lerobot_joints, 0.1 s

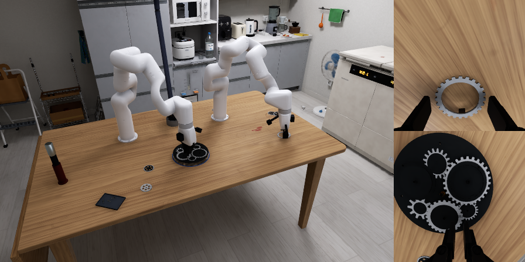R joints 49 14 -14 126 5 40 -83, 452 -58 84, 0 1 -100, 92 40 0, 14. L joints 2 22 -33 134 19 23 -165, 449 592 25, 5 11 -99, -87 49 1, 89. Camera 1560 -420 902, -80 30 -52, 37 93 -3
{"right_j1.pos": 48.6, "right_j2.pos": 13.9, "right_j3.pos": -14.0, "right_j4.pos": 126.1, "right_j5.pos": 5.4, "right_j6.pos": 40.3, "right_j7.pos": -82.9, "right_grip.pos": 16, "left_j1.pos": 1.6, "left_j2.pos": 21.8, "left_j3.pos": -32.5, "left_j4.pos": 133.7, "left_j5.pos": 19.0, "left_j6.pos": 23.3, "left_j7.pos": -165.2, "left_grip.pos": 100}

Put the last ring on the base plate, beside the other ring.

{"right_j1.pos": 48.5, "right_j2.pos": 13.9, "right_j3.pos": -14.0, "right_j4.pos": 126.1, "right_j5.pos": 5.4, "right_j6.pos": 40.3, "right_j7.pos": -82.9, "right_grip.pos": 16, "left_j1.pos": 0.5, "left_j2.pos": 22.9, "left_j3.pos": -31.2, "left_j4.pos": 133.8, "left_j5.pos": 20.2, "left_j6.pos": 22.1, "left_j7.pos": -166.1, "left_grip.pos": 100}
